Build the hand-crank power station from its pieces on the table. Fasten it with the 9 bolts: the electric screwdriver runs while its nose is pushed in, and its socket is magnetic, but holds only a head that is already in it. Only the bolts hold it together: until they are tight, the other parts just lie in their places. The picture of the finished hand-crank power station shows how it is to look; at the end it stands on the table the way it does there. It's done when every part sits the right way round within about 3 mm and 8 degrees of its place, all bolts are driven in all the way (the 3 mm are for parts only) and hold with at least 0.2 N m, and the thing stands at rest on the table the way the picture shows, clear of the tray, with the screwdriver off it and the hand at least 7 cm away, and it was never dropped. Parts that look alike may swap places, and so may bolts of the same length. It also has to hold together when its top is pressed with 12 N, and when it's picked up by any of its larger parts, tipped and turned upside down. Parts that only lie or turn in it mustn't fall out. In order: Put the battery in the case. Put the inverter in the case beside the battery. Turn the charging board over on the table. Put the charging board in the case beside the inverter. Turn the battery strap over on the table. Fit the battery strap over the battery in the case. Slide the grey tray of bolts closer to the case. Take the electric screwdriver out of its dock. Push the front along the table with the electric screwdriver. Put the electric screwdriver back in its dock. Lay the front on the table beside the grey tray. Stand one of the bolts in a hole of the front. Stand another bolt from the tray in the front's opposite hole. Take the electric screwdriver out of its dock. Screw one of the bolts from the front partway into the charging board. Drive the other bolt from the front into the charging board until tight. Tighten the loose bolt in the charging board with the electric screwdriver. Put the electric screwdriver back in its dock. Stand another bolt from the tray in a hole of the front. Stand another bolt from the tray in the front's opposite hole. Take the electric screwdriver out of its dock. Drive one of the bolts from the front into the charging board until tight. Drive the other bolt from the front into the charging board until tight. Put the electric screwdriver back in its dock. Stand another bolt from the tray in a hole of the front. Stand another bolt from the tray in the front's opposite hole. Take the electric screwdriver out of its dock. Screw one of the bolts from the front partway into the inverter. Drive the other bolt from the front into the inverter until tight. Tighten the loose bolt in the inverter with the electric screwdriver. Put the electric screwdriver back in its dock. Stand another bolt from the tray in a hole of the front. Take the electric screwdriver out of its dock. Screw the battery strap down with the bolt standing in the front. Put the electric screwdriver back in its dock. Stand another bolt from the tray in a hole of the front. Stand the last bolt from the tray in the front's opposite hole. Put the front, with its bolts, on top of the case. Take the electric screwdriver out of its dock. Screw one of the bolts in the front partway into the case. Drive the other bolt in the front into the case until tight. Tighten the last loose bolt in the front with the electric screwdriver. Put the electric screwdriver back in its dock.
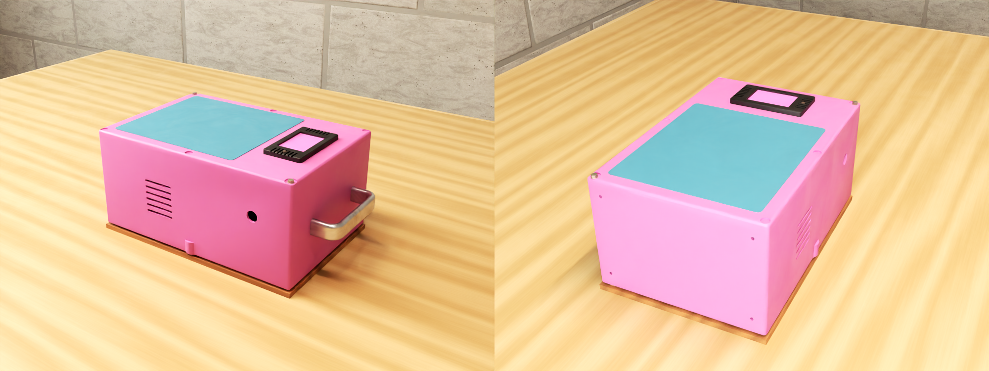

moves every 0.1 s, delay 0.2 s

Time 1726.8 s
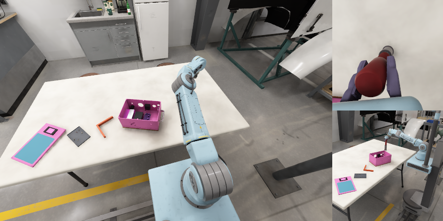C551 R553659465496589545600500509034e522600369

hold
hold
R501500500
R503499500
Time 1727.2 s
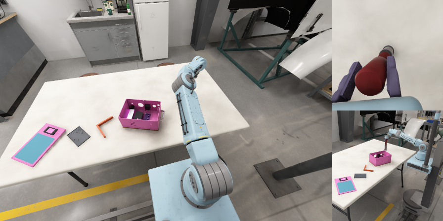C551 R553659465495589545600500510048e522600369

R503495499
R502490497
R500486496
R500485496
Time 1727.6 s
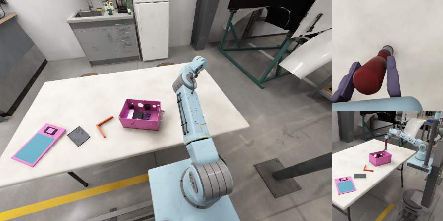C551 R554658465495589545600500509048e522598369

R501481494
R501478492
R500476492
R501478494
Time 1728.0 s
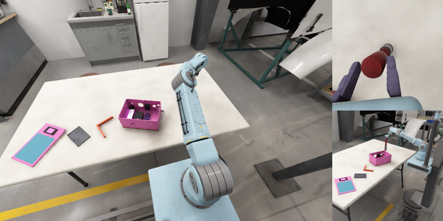C551 R555650462495589545600500509048e520592367

R501486496
R501496498499500500500
R500500500
hold
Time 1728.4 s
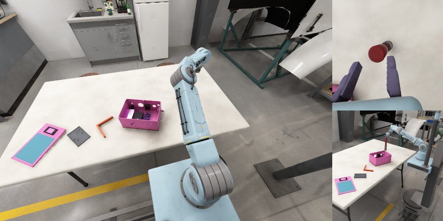C551 R555643460495590544600500510048e520587366

hold
hold
Re504493499
Re509487497
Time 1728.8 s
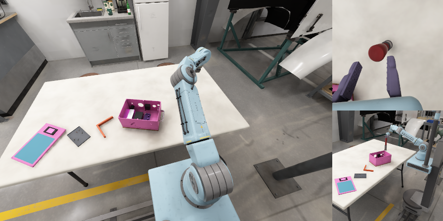C551 R555643460495590544600500510048e520588366

Re511486497
Re511488497
Re512488497
Re513488497
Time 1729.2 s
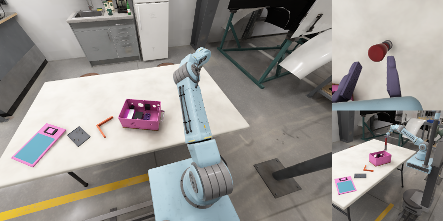C551 R555643460496590544600500510048e524583365

Re513489497
Re513491497
Re513492497
Re513492497
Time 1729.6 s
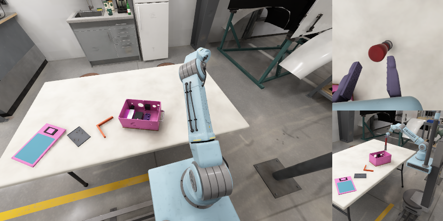C551 R555643460495590544600500510048e530578364

Re514493497
Re514494497
Re513495498
hold
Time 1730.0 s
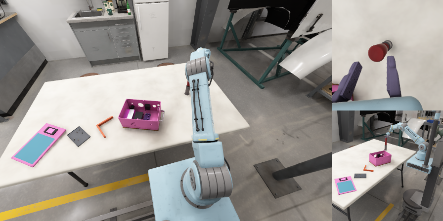C551 R555643460495590544600500510048e535575362

hold
hold
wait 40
R498500499500499500495
R492501491499497499500
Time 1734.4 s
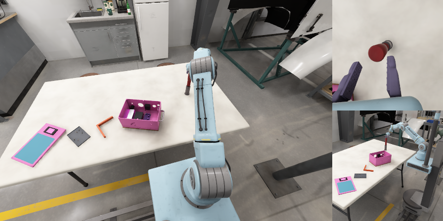C551 R555643460495590544600500510048e537574362

R484501481498495499486
R475501469498492499500
R469501461497489499491
R464501457496487498500e491466477
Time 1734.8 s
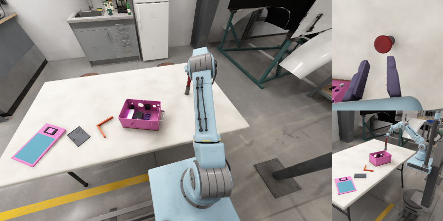C551 R549644452493591542599499517034e534566358

R464501457496487498492
R465500458496487499500
R468498462496488500497
R475499470497491500500
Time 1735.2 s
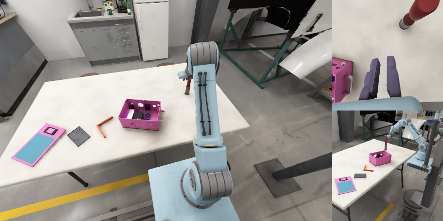C551 R532644432487593534593499538010e530553348

R482500478498494500500
R491500488499497500500
R497500496
hold
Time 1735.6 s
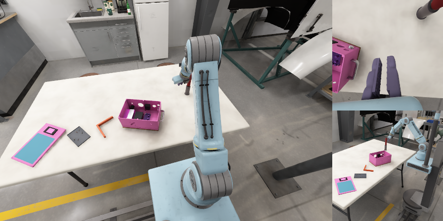C551 R525643424485594532589499545011e528547343

hold
hold
B500501500
B500505500
B501512500
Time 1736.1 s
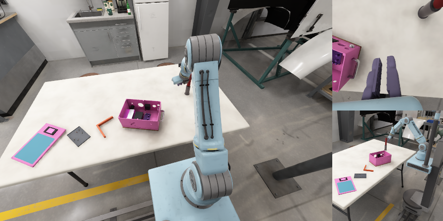C551 R525644424485594531589499545011e528547343

B501520500
B500527500
B500533500
B500540500
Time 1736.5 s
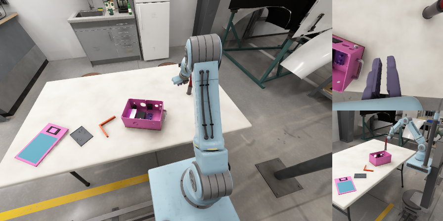C551 R525644424485594531589500545011e527547343

B500546500
B501551500
B501555501
B500559501
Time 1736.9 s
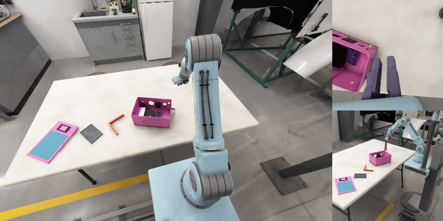C551 R525644424485594531589499545011e530547343

B501563500
B501566500
B500568500
B501569500
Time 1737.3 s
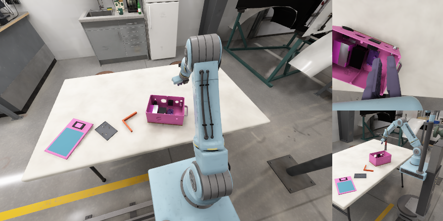C551 R525644424485594531589499545011e528547342

B501571500
B501571501
B501569501
B500567500
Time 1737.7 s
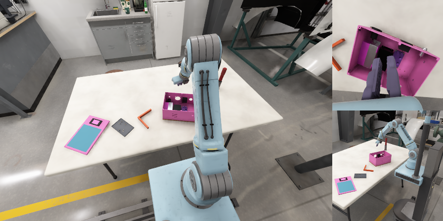C551 R525643424485594531589499545011e528547343

B501565500
B501563500
B500558500
B501554500
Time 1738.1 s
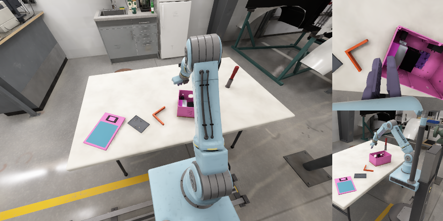C551 R525644424485594531589499545011e528547342

B501549501
B500543501
B501537500
B501531500
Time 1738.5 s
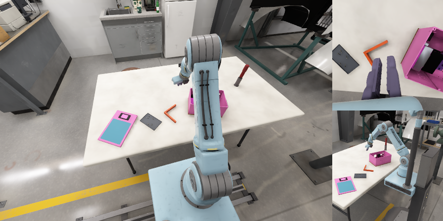C551 R525643424485594531589499545011e528547343

B500524500
B500517500
B500509500
hold
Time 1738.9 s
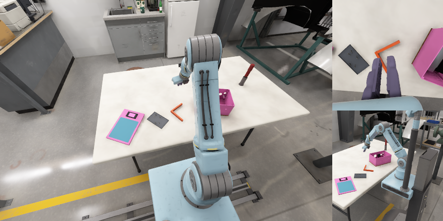C551 R525643424485594532589499545011e528547343

hold
hold
hold
hold
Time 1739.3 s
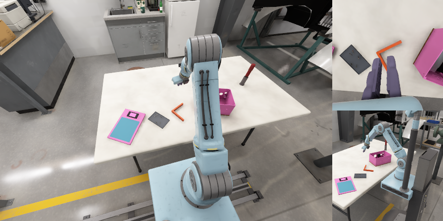C551 R525644424485594531589499545011e528547343

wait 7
R499502499
R494508494502500501500
R488516488505500502500
R484524482508500504500
